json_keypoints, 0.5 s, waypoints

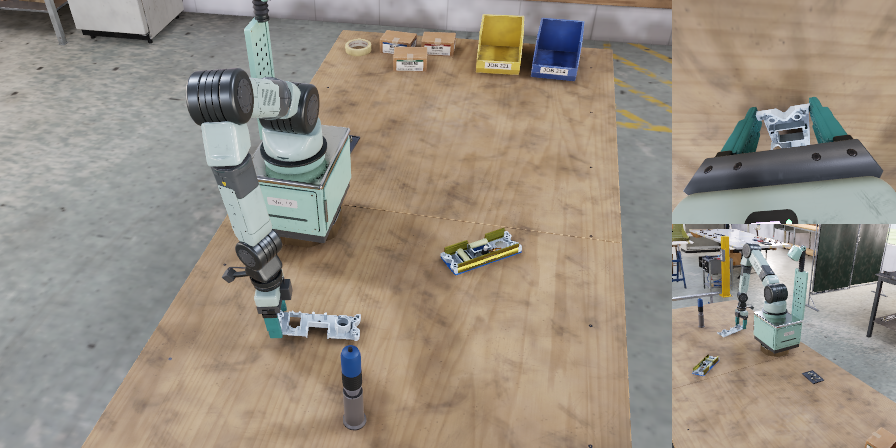R 56 -374 36, 6 2 -100, -22 98 1, 68. Camera 522 -1309 1183, -24 72 -65, 96 27 -5
{"arm": {"points": [48.1, -376.7, 155.4, 65.2, -417.5, 35.5, 46.2, -331.3, 35.9]}}

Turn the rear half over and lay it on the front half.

{"arm": {"points": [121.6, -357.9, 233.2, 66.7, -399.3, 127.4, 62.6, -321.2, 127.8]}}
